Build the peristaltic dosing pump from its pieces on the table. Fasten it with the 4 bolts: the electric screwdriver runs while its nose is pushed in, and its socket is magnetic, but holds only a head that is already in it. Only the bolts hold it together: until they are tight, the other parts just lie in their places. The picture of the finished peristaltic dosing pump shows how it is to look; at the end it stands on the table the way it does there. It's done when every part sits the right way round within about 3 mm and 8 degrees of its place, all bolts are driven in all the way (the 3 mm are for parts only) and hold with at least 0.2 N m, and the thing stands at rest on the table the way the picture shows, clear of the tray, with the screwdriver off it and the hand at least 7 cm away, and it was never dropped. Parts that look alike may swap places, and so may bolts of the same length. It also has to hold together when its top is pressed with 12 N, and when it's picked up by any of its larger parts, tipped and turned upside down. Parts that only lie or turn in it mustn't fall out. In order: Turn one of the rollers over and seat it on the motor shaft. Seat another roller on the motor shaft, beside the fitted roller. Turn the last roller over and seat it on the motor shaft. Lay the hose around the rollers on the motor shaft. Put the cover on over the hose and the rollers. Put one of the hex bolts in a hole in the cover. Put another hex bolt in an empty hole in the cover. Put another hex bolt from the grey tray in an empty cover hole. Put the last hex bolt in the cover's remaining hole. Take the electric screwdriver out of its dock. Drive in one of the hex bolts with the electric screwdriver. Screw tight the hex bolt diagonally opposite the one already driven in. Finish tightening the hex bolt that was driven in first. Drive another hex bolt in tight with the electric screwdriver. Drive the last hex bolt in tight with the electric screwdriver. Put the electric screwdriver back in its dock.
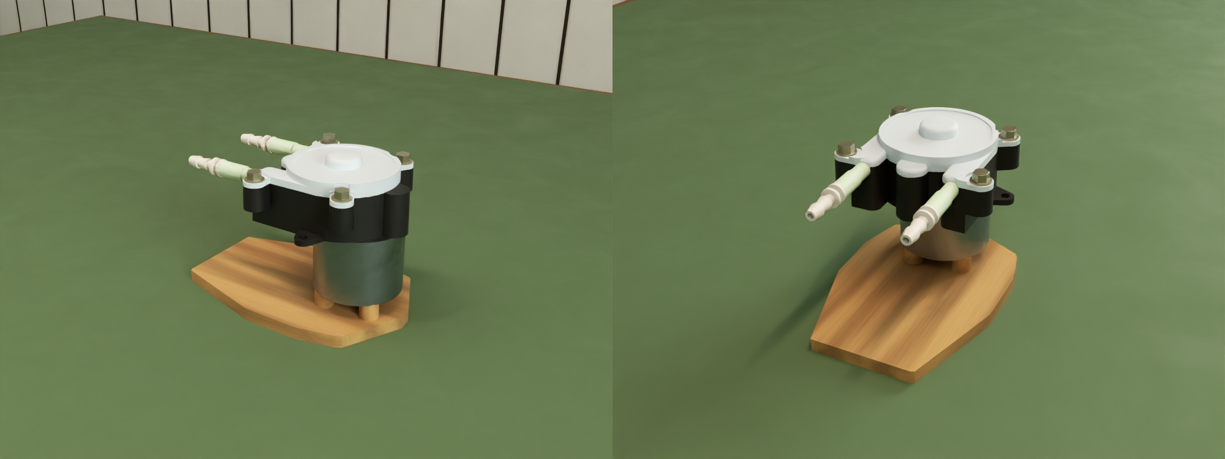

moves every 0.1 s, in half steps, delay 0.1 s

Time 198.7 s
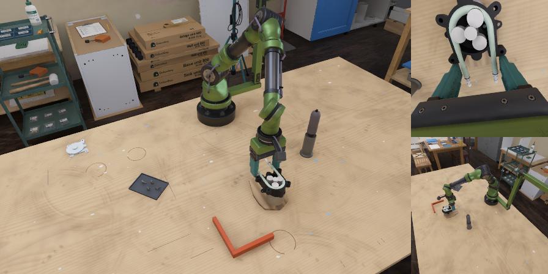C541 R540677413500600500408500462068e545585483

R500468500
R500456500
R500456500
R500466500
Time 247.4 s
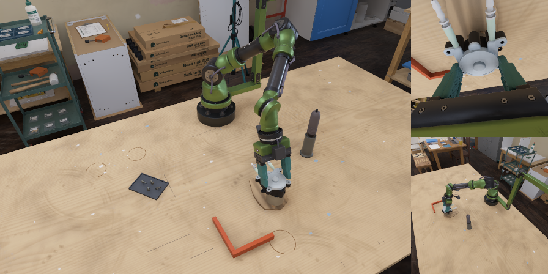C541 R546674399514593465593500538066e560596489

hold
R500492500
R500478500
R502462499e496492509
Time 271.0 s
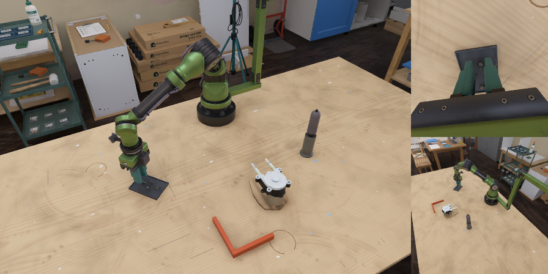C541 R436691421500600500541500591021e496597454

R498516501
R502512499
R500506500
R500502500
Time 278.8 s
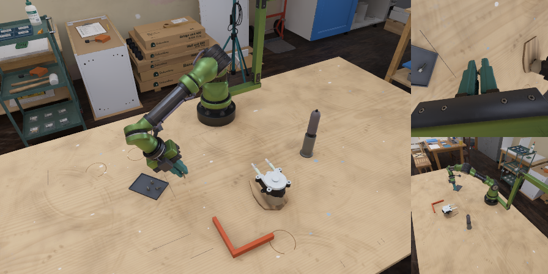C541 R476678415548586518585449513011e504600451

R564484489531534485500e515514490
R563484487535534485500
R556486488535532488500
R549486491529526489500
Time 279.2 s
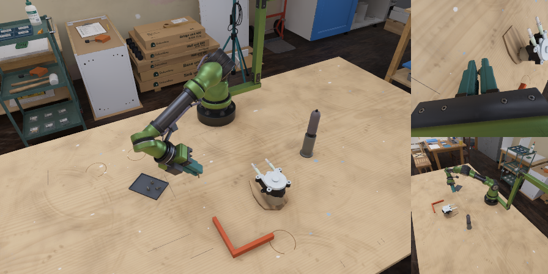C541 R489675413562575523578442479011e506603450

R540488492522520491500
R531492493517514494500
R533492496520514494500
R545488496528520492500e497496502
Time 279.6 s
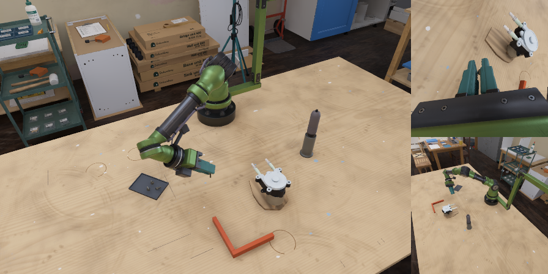C541 R498672411570566526570443456011e508605449

R556484491536524489500e490494504
R564482489542526488500e491498501
R568482488545524489500e494502499
R567482486546522490500e496504498
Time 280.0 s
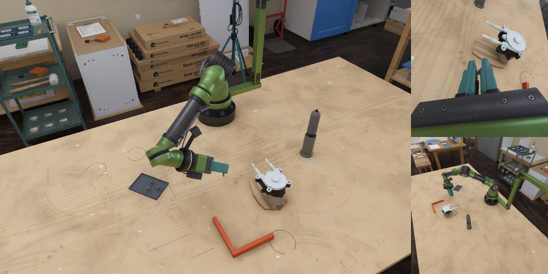C541 R510669409579554529556454432011e507604449

R567482486546520490500e498506497
R567482486547520489500e500510496
R561484488546516490500e501510494
R555486489542512492500e500510496
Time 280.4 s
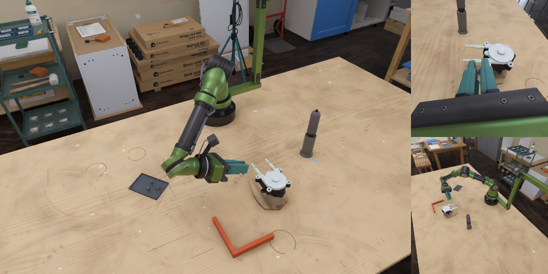C541 R525665406587536532541478412011e506606448

R541494493532510494500
R524506497518506496500e500508496
R512508500508502497500
R503504498503502501500
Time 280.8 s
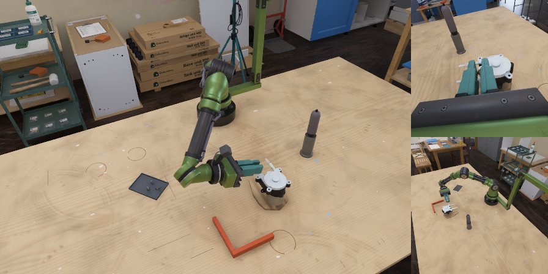C541 R534664405591524533535499406011e506608447

hold
hold
hold
hold
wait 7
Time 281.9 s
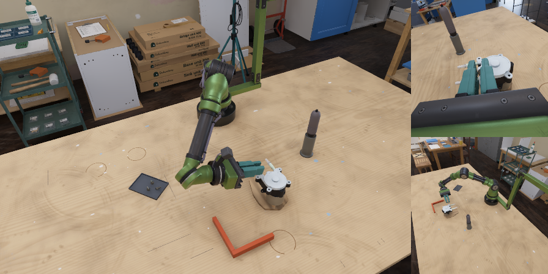C541 R535664405591524533534500406011e507608447

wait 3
R500502500
R500508500
R498512501
R498512501e492504498
R500510500
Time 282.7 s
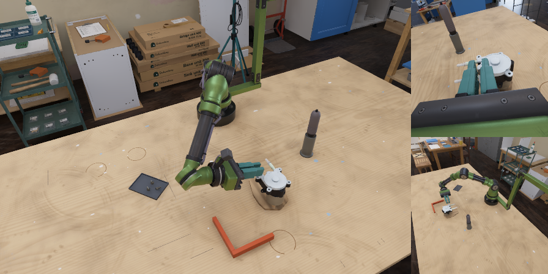C541 R535666405591524533534500406011e506609446

R500508500
R501508502
R501506502
R500504500
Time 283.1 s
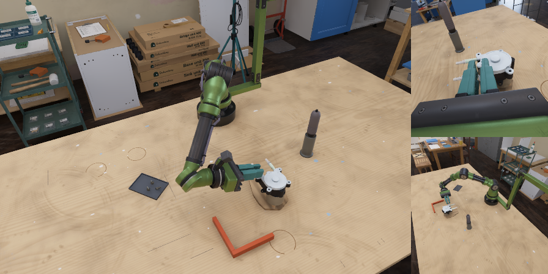C541 R535668405591524533534500406011e506610446

R500504500
R500504500
R500504500
hold
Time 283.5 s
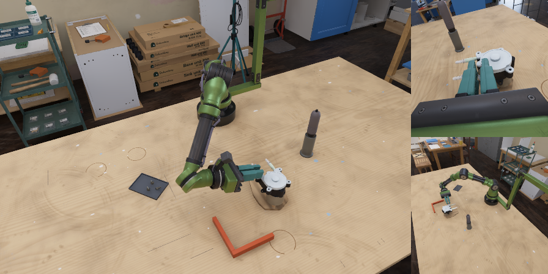C541 R535669405591524533534500406011e506610446

hold
hold
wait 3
R500504500
R500508500500500500515
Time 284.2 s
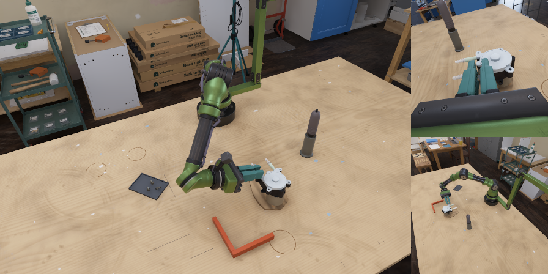C541 R535669405591524533534500406011e506611446

R500506500500500500504
R500500500500500500515
R493486497
R485472495500500500510e474484507
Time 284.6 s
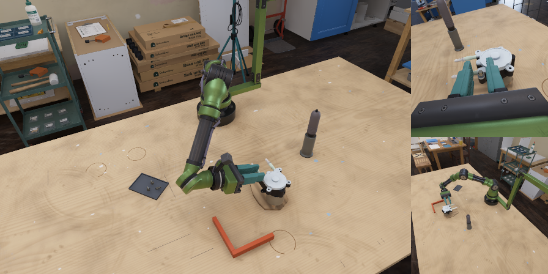C541 R535669405591524533534500406026e506611445

R482466494
R483468496
R491480496
hold
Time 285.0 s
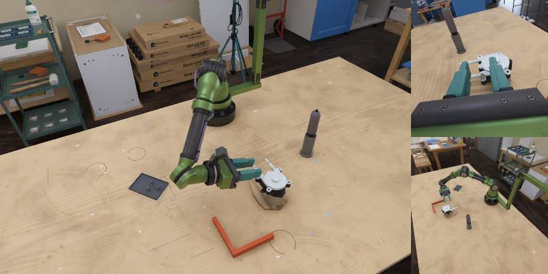C541 R531663404591524533534500406036e501608447

hold
hold
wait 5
R500498500
hold
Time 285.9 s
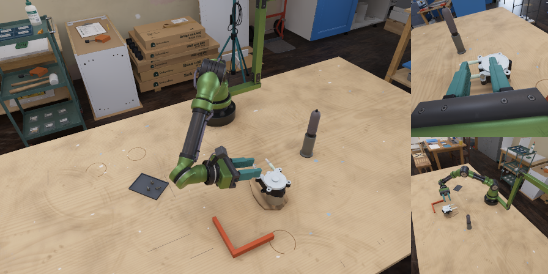C541 R531662404591524533534500406036e501608447

hold
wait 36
R496492505501500502500
R491478513502500503496e486474516
R483460525503502508500
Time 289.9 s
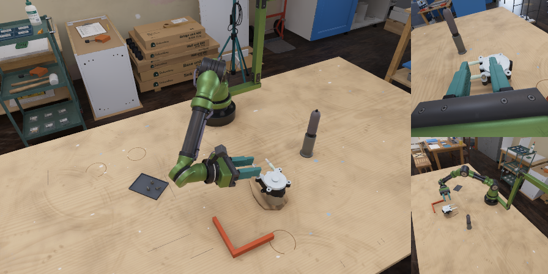C541 R531661404591525533534501406036e501607448

R472446541506504513494
R470448542507504515504
R475460535506502513507
R479468530506502510500
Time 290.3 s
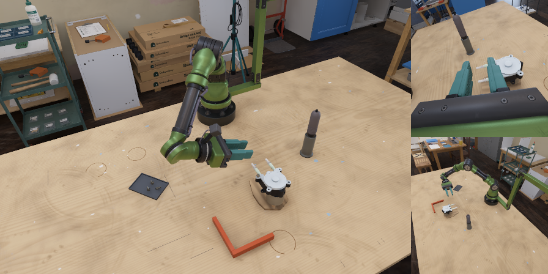C541 R525650412590532531530507405030e499594456

R479468527505502508505
R470460535506504513500
R459448547509508522496
R448444553514512529500
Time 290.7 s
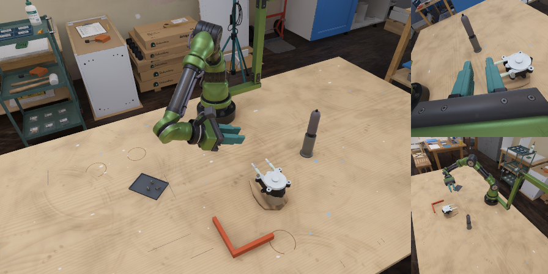C541 R519642420587539530526514405021e499586464

R442446555516514533500
R440456547515518535500
R440466535513520536500
R443476526512520535500
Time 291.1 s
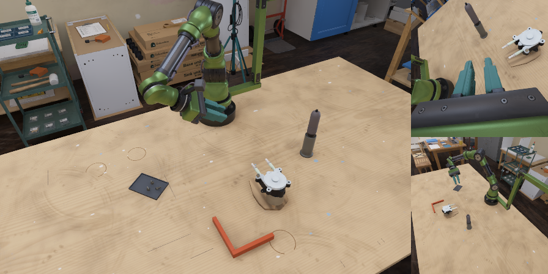C541 R506632430578557524508529405021e499575479

R443482519512522535503
R449488513510522531500
R456494509508522528500
R464498506507518522497
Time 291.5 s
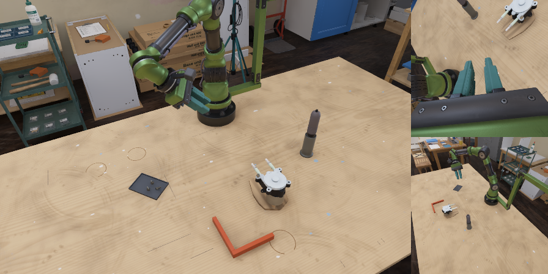C541 R495628434565574517484536408024e500571487

R470498505505514516500
R467502504504516518500
R460506504503520524500
R452512502504526528500
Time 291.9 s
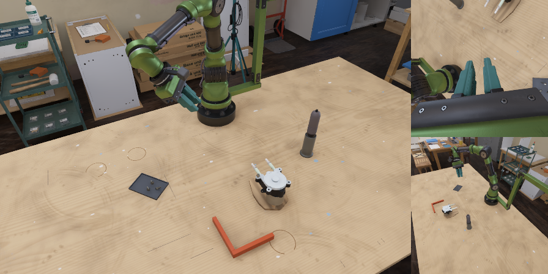C541 R487628435555582512467535413018e501570490

R445520499504530528500
R437532494502532529500
R433546487499532529500
R432560481498532527500
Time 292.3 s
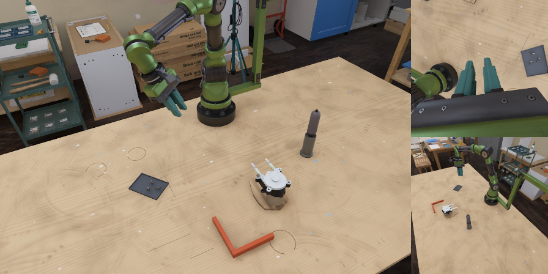C541 R474634434538592503441527424018e502569492

R435574475499530524500
R439582467498524520500
R444584464496520517500
R450586461495518515500
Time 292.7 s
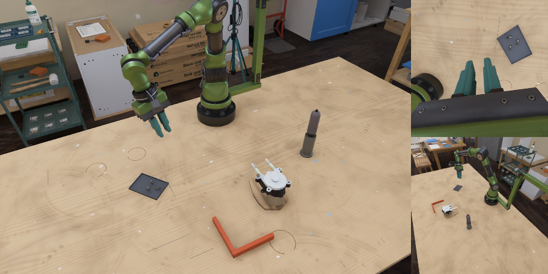C541 R460650428522597496423515438018e503572484

R454586460496516512500
R458588463496514509500e493548432
R460590462496512509500
R461590463495512510500
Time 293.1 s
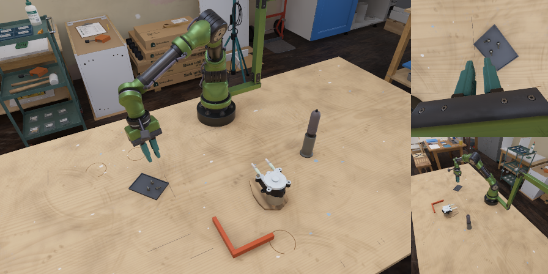C541 R450669420513599491415507448018e501581469

R467586466494510509500
R476570477497508507500
R487550487498504504500
R496528493498502501500
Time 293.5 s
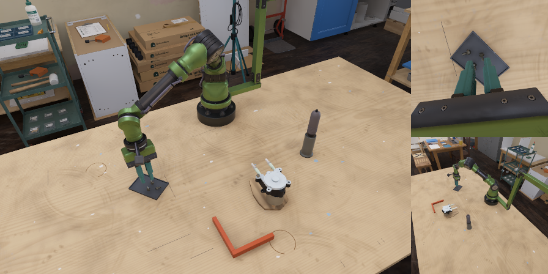C541 R444686414507599488411501454018e498592458

R499510498
hold
R500500500
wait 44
R500500500500500500503
R505506492500498500500
R507512481500496500497
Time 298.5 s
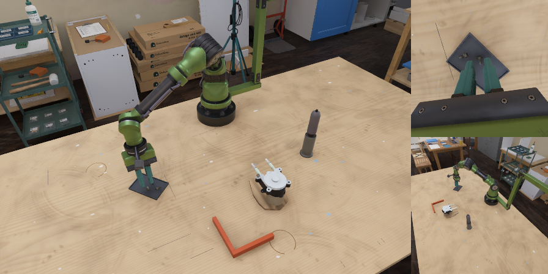C541 R443688414507599488411500455018e498594457

R508518479500496500500
R506522482
R504522491500498500500
R501516497
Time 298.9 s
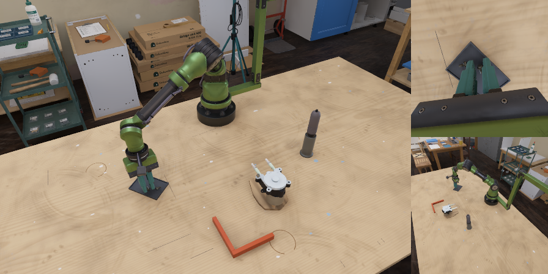C541 R445692410507599488412501452015e498597454

R500510500
R501508502
hold
hold
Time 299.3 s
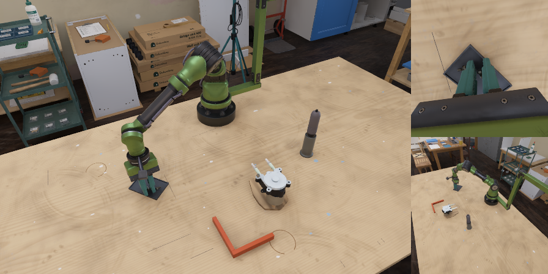C541 R445695409507599488412501452015e497598453

R500500500500500500484
hold
hold
hold
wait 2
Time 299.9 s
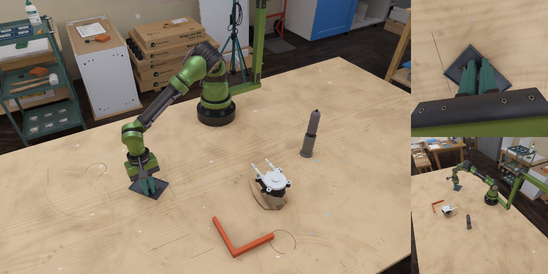C541 R445695409507599488412500452011e497598453

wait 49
R500500500
R503488501500498500500
R510474501501496497500
R529466498504488491500
R550464493506478482500
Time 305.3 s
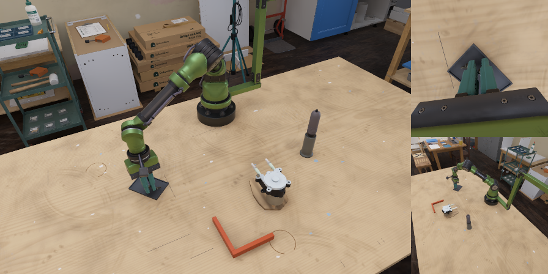C541 R447691410509599489414502450011e498597454

R561470488507472477500
R564476489507472474500
R565482488506472475500
R567484486503470475500
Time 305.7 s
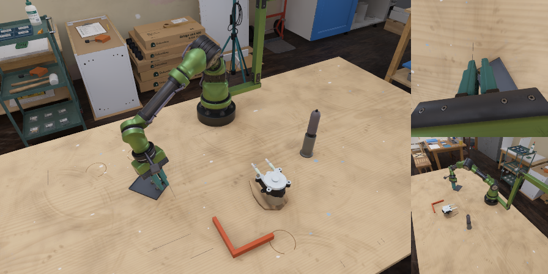C541 R460685407527596497427519434011e496595456

R565484488502470473500
R565482488501472471500
R565482488501474471500
R566480489498474471500
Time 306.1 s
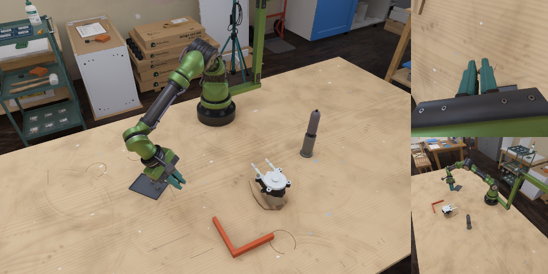C541 R475681404546589506449532420011e494596455

R566480489497474469500
R568482488495474470500
R568482488495476470500
R566480489494478468500
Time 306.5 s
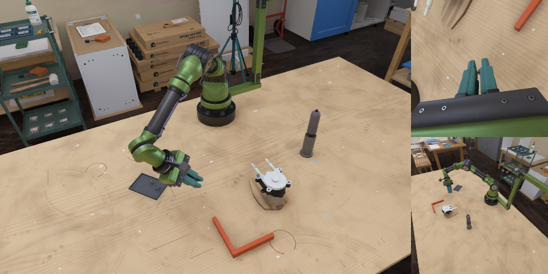C541 R490677402562577515474539411011e491599454

R565480488492478468500
R565480488492480468500
R567482486492482468500
R568482484489482467500
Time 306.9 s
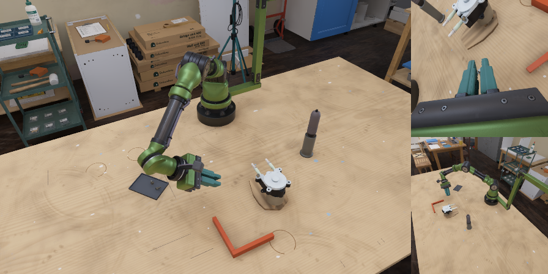C541 R504672399576561523498537407011e489603451

R566482485488484465500
R564482486488486465500
R565482488488486465500
R568480488488486465500
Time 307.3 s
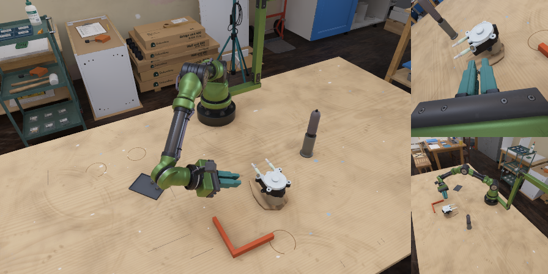C541 R519668396586542528518526405011e488610448

R567480486487490464500
R564482486485492465500
R560486486487494468500
R552490489489494471500
